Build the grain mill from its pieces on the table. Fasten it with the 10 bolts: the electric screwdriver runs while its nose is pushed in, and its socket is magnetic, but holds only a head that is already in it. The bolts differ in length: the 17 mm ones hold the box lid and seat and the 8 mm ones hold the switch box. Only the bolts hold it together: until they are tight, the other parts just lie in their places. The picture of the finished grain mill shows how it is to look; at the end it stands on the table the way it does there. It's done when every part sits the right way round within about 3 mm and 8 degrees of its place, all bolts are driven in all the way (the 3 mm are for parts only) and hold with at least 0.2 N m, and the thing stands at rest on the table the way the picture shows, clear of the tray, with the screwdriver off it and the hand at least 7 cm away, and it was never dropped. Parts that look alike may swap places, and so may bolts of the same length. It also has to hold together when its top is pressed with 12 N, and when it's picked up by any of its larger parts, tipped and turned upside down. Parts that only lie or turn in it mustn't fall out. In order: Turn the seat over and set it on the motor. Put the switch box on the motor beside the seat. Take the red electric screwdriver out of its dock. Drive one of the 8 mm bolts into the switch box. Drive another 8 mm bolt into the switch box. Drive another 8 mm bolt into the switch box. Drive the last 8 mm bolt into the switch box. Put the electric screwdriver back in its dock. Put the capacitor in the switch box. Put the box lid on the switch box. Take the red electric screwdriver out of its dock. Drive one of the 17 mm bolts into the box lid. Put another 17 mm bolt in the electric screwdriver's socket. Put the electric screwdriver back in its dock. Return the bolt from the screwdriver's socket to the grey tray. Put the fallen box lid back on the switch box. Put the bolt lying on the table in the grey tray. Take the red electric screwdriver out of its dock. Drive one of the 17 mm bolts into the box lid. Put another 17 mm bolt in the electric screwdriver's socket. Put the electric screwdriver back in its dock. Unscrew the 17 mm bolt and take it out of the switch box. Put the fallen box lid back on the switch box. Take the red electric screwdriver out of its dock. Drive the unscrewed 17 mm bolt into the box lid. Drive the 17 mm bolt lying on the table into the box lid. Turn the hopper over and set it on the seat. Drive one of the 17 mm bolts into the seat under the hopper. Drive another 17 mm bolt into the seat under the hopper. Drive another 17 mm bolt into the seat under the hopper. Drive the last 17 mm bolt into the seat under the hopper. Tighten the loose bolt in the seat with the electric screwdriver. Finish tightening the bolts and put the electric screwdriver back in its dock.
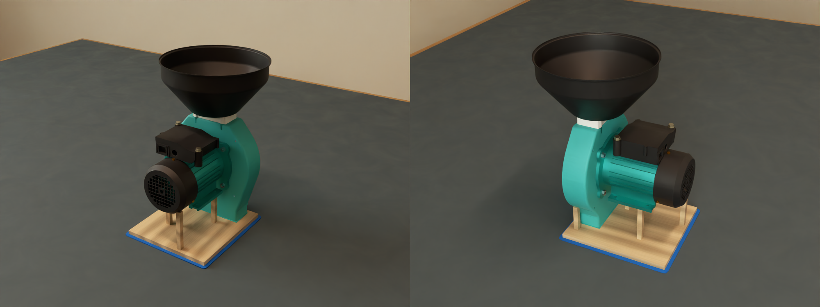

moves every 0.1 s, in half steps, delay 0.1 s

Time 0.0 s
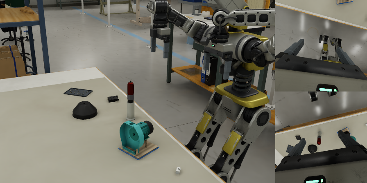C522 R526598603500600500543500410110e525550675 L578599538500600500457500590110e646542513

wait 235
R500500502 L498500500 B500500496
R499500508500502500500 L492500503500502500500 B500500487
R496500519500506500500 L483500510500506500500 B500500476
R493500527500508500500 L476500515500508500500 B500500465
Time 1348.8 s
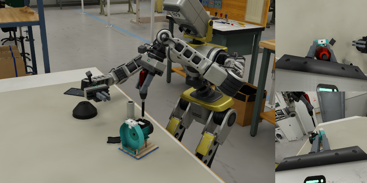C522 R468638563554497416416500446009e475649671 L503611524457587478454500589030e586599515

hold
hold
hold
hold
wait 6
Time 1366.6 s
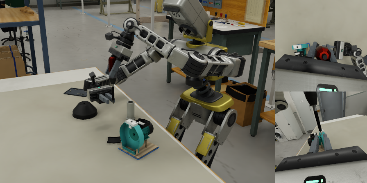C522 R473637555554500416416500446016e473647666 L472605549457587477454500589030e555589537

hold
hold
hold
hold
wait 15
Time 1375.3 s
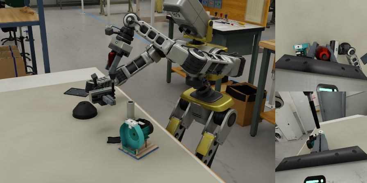C522 R476637550554500416416500446002e474648662 L472599549457587478454500589030e555585539

L502490500
hold
L500498500
hold
hold
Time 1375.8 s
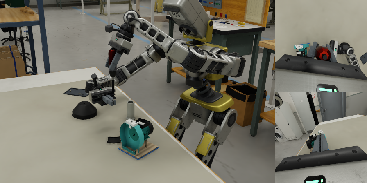C522 R476637550554500416416500446002e474648662 L472597549457587477454500589030e555585540

hold
L500498500
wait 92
R500500502500500502500
R495502511501500508500
R489502523500498516500
R481504543498498530500
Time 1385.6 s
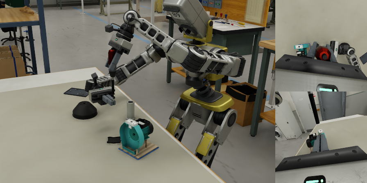C522 R475637553554504416416495446002e473647664 L472597549457587478454500589030e555585540

R473508560497496543500
R464512573498494551500
R461512579497490557500
R461514583497486559500
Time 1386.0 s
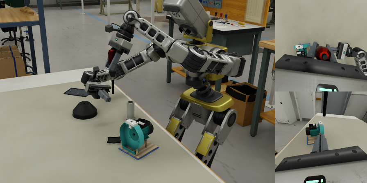C522 R467640568553522418427463443002e470641676 L472597549457587478454500589030e555585540

R459516583499484559500
R460520585499482557500
R460520585498480555500
R460522585500476554500
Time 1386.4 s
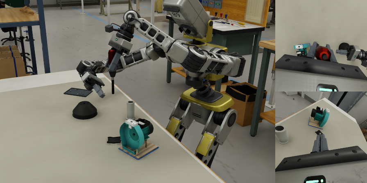C522 R458644587549544424458436436002e470635688 L472598549457587478454500589030e555585540

R457522584500474554500
R457524584500472552500
R460524585502470550500
R460524587504466550500
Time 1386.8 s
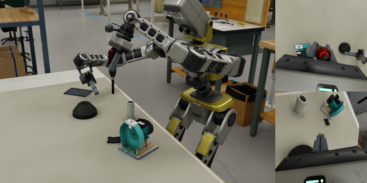C522 R449649606542563435501428431002e471629696 L472598549457587478454500589030e555585540

R458524588506464548500
R458524586505462546500
R458524586505460546500
R458524588507458543500
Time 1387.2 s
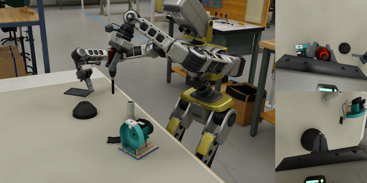C522 R439654626534579449545438436002e472624703 L472598549457587478454500589030e555585540

R458524588509458541500
R456524588510456537500
R456524588512454537500
R456526588514452535500
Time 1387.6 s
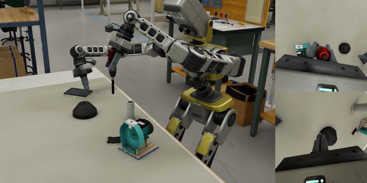C522 R429660645523591465580461454002e474620708 L472598549457587478454500589030e555585540

R456528590516450532500
R456530588516450530500
R458532588517450528500
R458532588519450524500
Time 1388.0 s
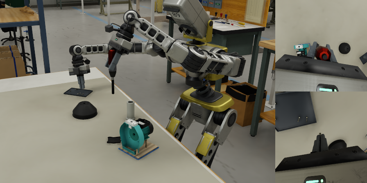C522 R420666665512598483598486485002e476617711 L472597549457587478454500589030e555585540

R459530583519450522500
R466532570518458518500
R474534553516468512500
R484534532509480507500
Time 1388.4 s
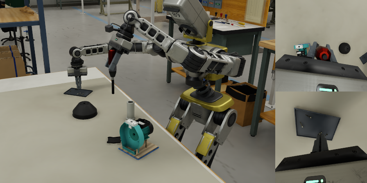C522 R412674681502600499599498516002e476616713 L472597549457587478454500589030e555585540

R492532515504490504500
R496526504502496502500
R498520500
R500512500
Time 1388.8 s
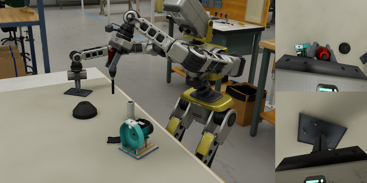C522 R411680683500600501598499521002e476618712 L472597549457587477454500589030e555585540

hold
R500500500
R500500500500500500514
R500500500500500500509
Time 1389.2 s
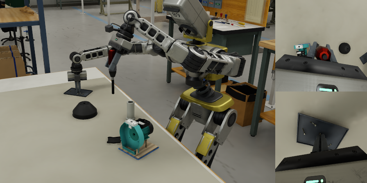C522 R411680683500600501598500521015e476618712 L472597549457587477454500589030e555585540

hold
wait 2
R500496500
R500488500
R500478500
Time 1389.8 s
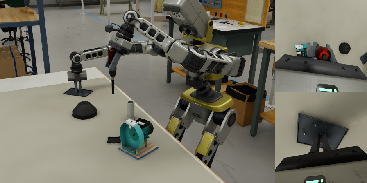C522 R411680683500600501598499521011e476617712 L472598549457587477454500589030e555585540

R500472500
R500472500
R500474500
R500480500
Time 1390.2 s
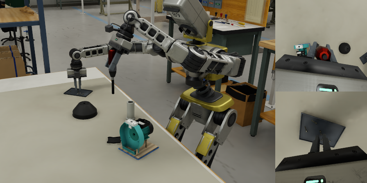C522 R411674683500600501598500521011e476616713 L472597549457587477454500589030e555585540

R500486500
hold
hold
hold
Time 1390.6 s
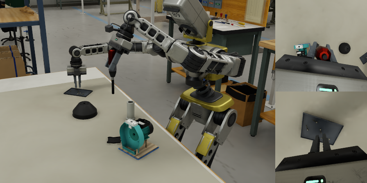C522 R411671683500600501598500521011e476615713 L472597549457587477454500589030e555585540

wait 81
L503500506500502500500
L506504513500506498500
L509512529502516496500e505504493
L516522546502526496500
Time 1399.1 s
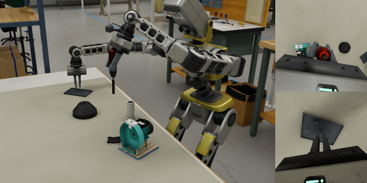C522 R411671683500600501598500521011e476615713 L472598550457588478456501590030e555585539

L521530562502534496500
L523536576501540494500
L526538582502544496500
L526538584502546498500
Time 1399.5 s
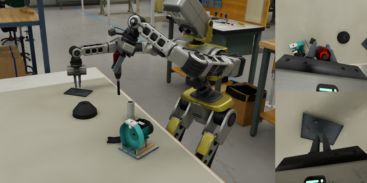C522 R411671683500600501598500521011e476615713 L476605564456589490480501598030e555590537

L526538582502546498500
L526540582502544500500
L526540582502544502500e496530500
Re500492504 L527538579502546502500
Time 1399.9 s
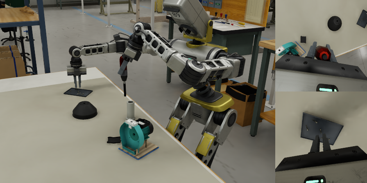C522 R411671683500600501598499521011e476615713 L483615584456590508519500598030e554599536

L525538574502542504500
L522540564503536506500
L516542546500528504500
L509546529500518502500
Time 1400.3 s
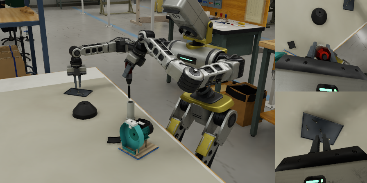C522 R411671683500600501598500521011e476614713 L488624600458588523547500588030e553608537

L506550515
L502552504500502500500
L502554500
L502556500
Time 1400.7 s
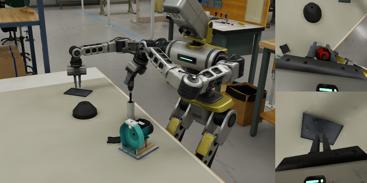C522 R411671683500600501598500521011e476614713 L489636602459588525553500585030e554615537

L500552500e511526495
Re502500502 L500546500
L502536500
L502524500e508512497
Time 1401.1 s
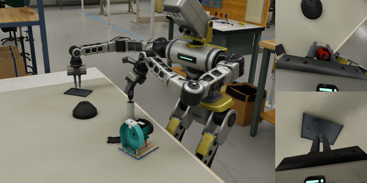C522 R411671683500600501598500521011e476614713 L489646603459588525553500585030e556620536

Re502498500 L502512500
L502508500
L500506498
R500498500
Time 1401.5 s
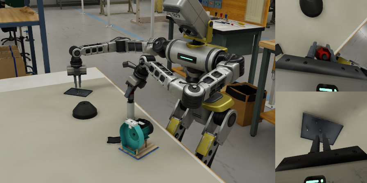C522 R411672683500600501598499521011e476614713 L489650603459588525553501585030e557622536

hold
hold
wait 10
L502500500500500500526
hold
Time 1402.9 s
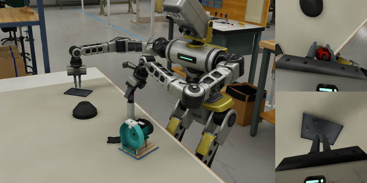C522 R411671683500600501598500521011e476614713 L489651602459588525553500585030e557622536

hold
hold
hold
L502494500
L506486497
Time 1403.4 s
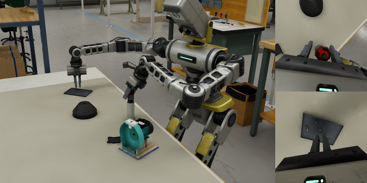C522 R411671683500600501598500521011e476614713 L490650602459588525553500585056e557622536

L513472492
L519458488
L522452485
L524452485
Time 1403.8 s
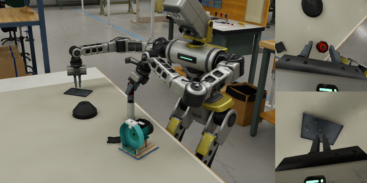C522 R411671683500600501598500521011e476614713 L493642600459588525553500585056e558618533

L519460488
L513474494
L506488497
L502496498
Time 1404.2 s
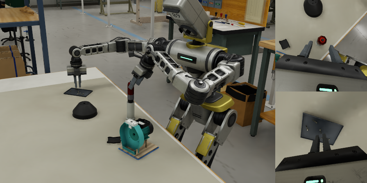C522 R411671683500600501598500521011e476614713 L497636598459588525553500585056e559615531

hold
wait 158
R500498500 L500498500
R500490500 L500490500e502484498
R500474500e500474502 L500474500
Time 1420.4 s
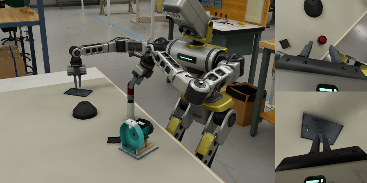C522 R411671683500600501598499521011e476614713 L497635598459588525553500585056e560615531

R500460500e500460502 L500460500e502458498
R500450500e502452500 L500450500e502448500
R500446500e502444500 L500446500e502444500
R500450500e502448500 L500450500e502450500
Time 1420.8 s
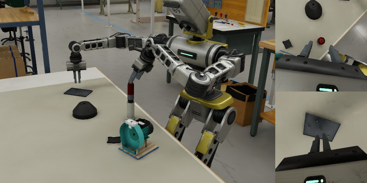C522 R411661683500600501598500521011e476603713 L497625598459588525553500585056e559603531

R500458500e502458500 L500458500e502458500
R500474500 L500472500
R500490500e502486498 L500490500
hold
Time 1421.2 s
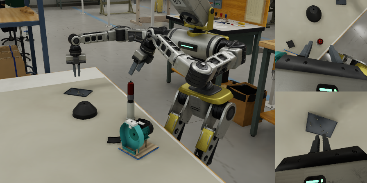C522 R411654683500600501598500521011e476597713 L497618598459588525552500585056e560596531

hold
hold
L500498500
hold
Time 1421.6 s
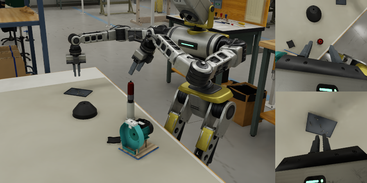C522 R411654683500600501598499521011e476596713 L497618598459588525553500585056e560596531

hold
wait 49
L500500498
L495506491502498498500
L489514479501494494500
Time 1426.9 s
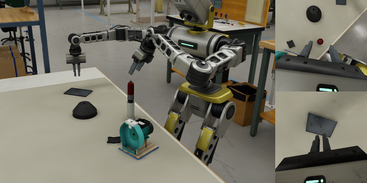C522 R411653683500600501598500521011e476596713 L496618597459588525552500585056e560596531

L481526460499488490500
L475538445499482488500
L470548435498478486500
L467556429498478484506
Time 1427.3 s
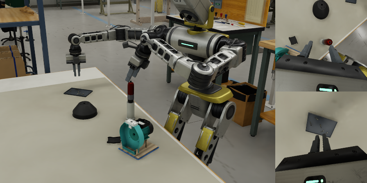C522 R411653683500600501598500521011e476596713 L491626586465591520541496591056e561599530

L465562428496478484500
L466562430496476486500
L468562435497476488500
L468564437497478488500
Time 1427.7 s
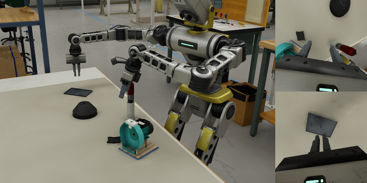C522 R411653683500600501598500521011e476596713 L483640570472595512523494597062e561602531

L470566437495478489500
L473566439495478489500
L473568441495480489500
L473570443495480491500
